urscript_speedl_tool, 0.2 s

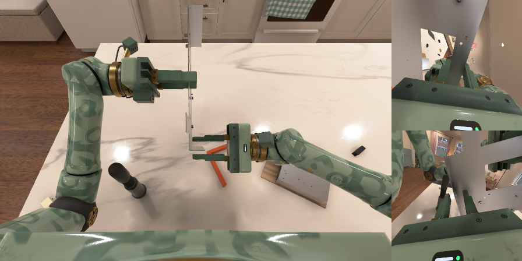R 4 384 191, -100 1 0, -1 -49 87, 30. L -10 258 281, 100 1 0, 0 -87 -49, 30. Base. Head 0 58. Camera 601, 0 85 53, 100 0 0

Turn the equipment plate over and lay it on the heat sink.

speedl(in_tool([0.000, -0.001, 0.007, 0.00, 0.00, 0.00]), a=5) # right
rq_move(186) # right
speedl(in_tool([0.000, 0.000, 0.000, 0.00, 0.00, 0.00]), a=5) # left
rq_move(255) # left
set_base([0.000, 0.000, 0.00])
set_head([0.00, 0.00])
